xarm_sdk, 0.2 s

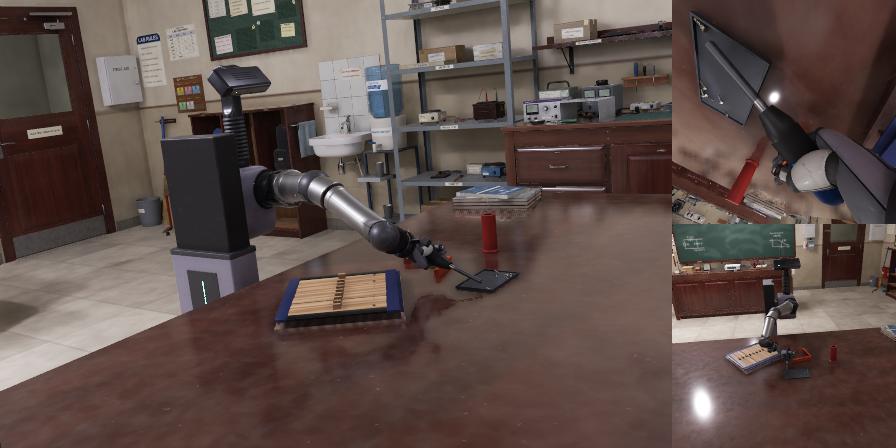R 15 -704 75, 95 -28 13, 19 20 -96, 0, tips 13 41 102, 18 49 103, 4 35 102, -10 46 101. Base. Camera -1496 -1586 526, 76 61 -20, 60 -79 -11
arm.set_servo_cartesian([15.3, -704.3, 75.5, -82.4, 14.0, -104.7])
arm.set_gripper_position(0)
arm.move_thumb(13.3, 41.1, 101.9)
arm.move_index(17.6, 48.6, 103.1)
arm.move_middle(3.8, 34.7, 102.3)
arm.move_ring(-9.8, 45.7, 101.0)
base.move(0.0, 0.0, 0.0)

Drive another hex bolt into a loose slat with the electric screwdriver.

arm.set_servo_cartesian([30.9, -717.0, 88.6, -82.4, 12.9, -107.5])
arm.move_thumb(12.2, 49.2, 98.9)
arm.move_index(17.3, 40.8, 100.2)
arm.move_middle(3.9, 33.6, 101.8)
arm.move_ring(-9.7, 45.6, 100.9)
base.move(-0.1, 0.0, 0.0)
